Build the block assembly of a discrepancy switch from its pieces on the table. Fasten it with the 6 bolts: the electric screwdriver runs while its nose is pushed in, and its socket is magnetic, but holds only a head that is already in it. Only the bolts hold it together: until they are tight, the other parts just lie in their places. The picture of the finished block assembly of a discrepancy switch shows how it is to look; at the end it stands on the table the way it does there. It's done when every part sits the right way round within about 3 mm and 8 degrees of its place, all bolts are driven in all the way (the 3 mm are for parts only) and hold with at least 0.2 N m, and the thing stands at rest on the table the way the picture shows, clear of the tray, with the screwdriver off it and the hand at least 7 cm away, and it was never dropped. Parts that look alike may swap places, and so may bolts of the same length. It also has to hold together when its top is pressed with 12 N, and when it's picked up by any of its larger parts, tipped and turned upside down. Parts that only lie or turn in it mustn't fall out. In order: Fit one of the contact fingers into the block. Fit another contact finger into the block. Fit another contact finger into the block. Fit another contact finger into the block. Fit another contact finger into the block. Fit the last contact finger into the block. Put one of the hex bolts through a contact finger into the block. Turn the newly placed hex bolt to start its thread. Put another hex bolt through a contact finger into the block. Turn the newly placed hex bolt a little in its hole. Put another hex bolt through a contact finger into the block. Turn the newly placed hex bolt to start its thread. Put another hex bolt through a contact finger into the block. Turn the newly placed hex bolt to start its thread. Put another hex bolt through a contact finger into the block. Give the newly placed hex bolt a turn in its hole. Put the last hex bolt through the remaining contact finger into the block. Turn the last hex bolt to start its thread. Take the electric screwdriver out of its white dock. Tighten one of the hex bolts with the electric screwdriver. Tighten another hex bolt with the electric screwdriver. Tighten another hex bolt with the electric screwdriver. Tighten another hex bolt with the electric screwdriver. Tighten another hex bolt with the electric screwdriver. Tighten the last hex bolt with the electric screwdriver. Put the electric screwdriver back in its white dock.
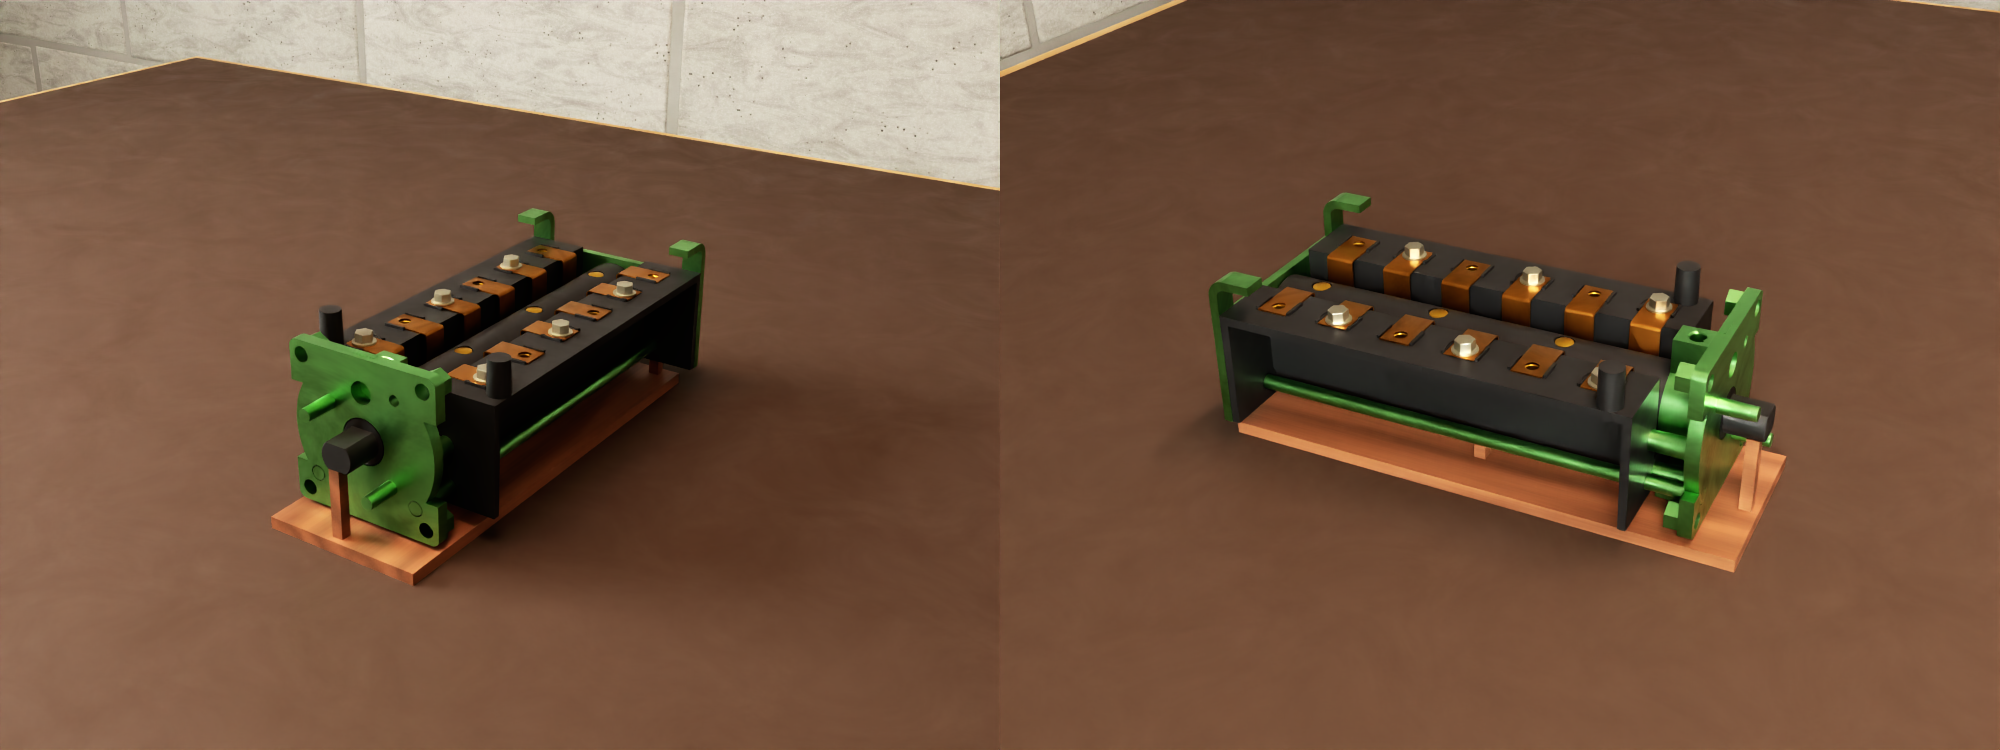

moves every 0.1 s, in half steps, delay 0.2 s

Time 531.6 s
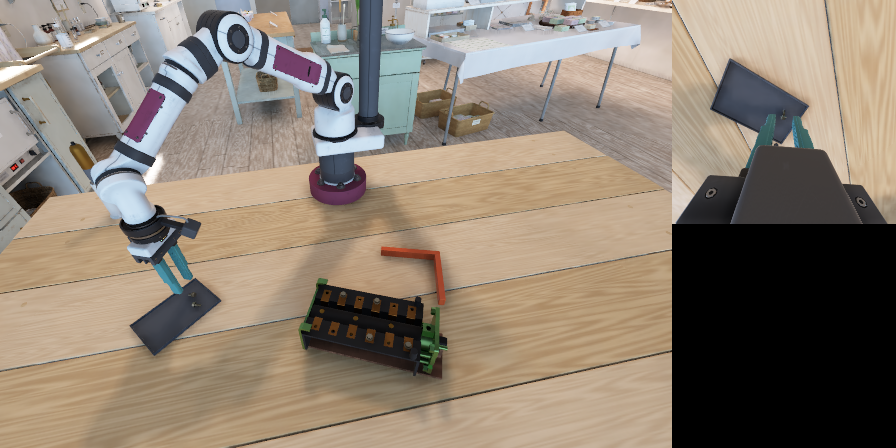C542 R420627346499600500520500598024

R506528498
R502516499
R500508500
R500504500
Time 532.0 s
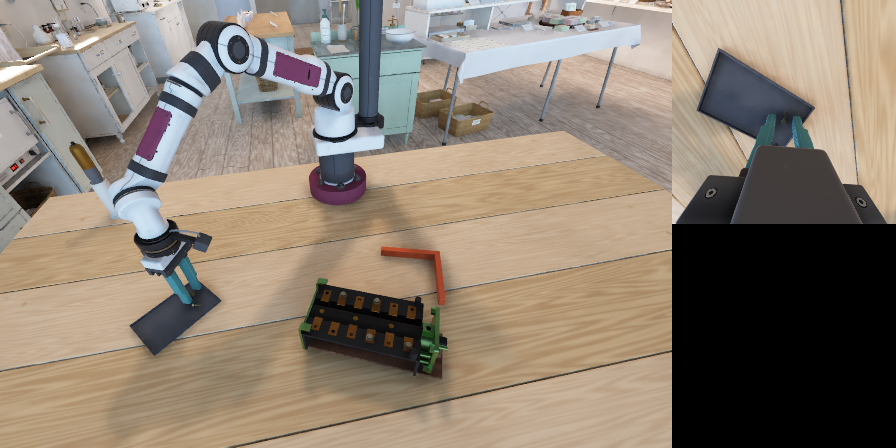C542 R421633345499600500519501598024

R500502500
hold
R500502500500500500476
hold
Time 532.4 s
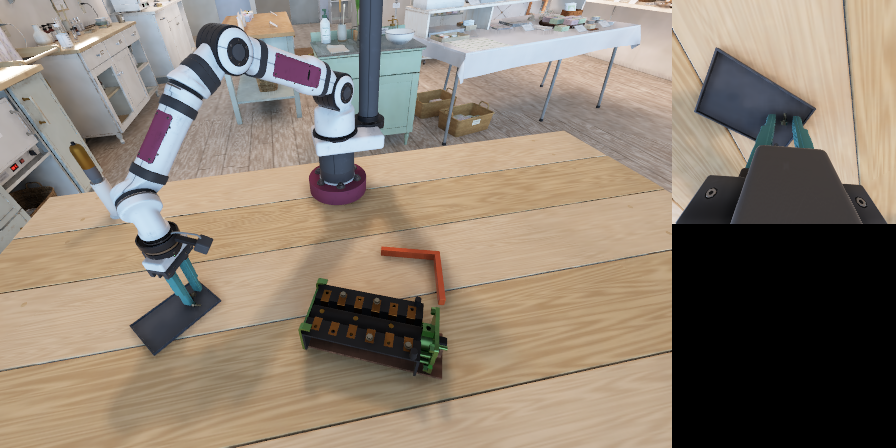C542 R421633345499600499519501598024

hold
hold
hold
hold
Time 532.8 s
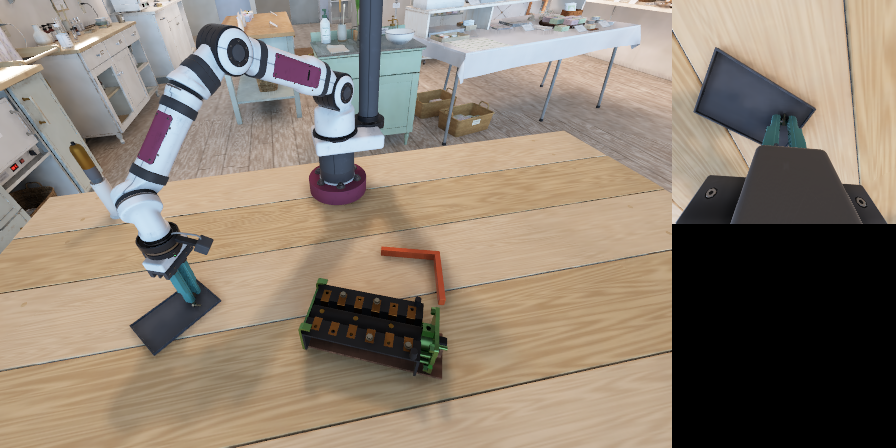C542 R421634345499600499519501598011

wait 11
R500498500
R500492500
R500484500
R496476498500504500500
R492472496502508499500
R480486490500516500500
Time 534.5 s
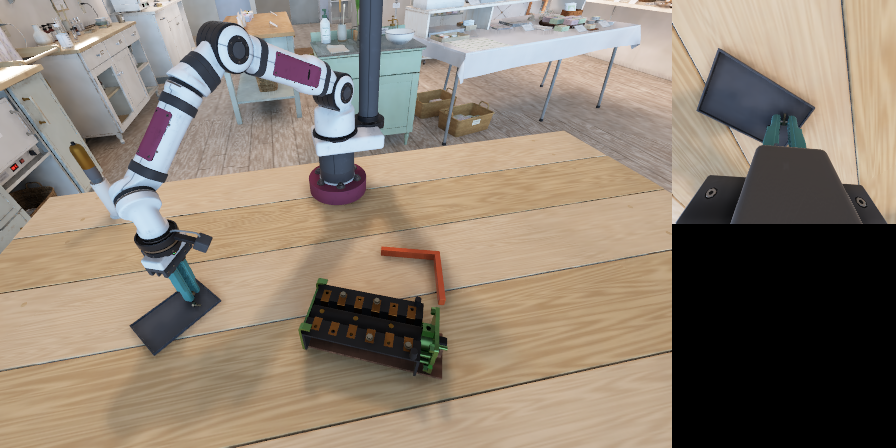C542 R421631345499600499519501598011

R470504482500522500500
R478516486500516500500
R489522495
R497520500
